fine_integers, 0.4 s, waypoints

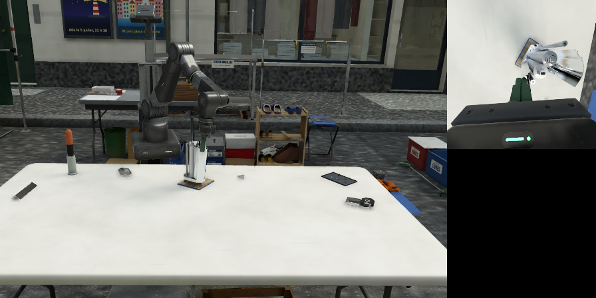R 626 153 954, -8 -10 -99, -98 19 6, 0. Base. Camera 2321 -213 1518, -92 25 -31, 26 97 2
62585,15301,95432,19290,-23222,379,0,0,0,0

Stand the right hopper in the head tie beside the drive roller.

62060,14844,95350,19444,-23635,392,0,1,12,10
